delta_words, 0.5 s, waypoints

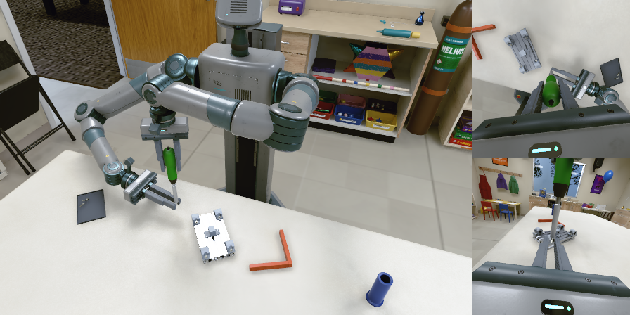R -206 820 768, 89 16 -42, -43 0 -90, 16. L -198 650 763, 0 100 0, -100 0 -9, 36. Base. Camera 889, 0 63 78, 100 -1 0

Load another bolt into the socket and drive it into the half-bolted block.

R right 2 up 1 near 1 ccw 1 tipleft 1 close 6 L right 8 up 43 near 1 tipaway 0 close 10 B500500500
